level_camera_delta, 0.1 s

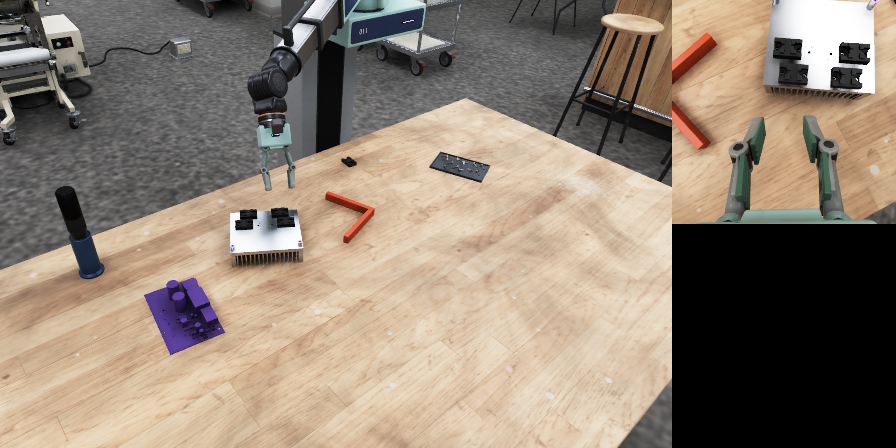R -104 650 994, 15 81 -57, -96 -1 -27, 43. Base. Camera 723, 3 61 79, 100 -4 0

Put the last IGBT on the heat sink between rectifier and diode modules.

R545506561518490505500
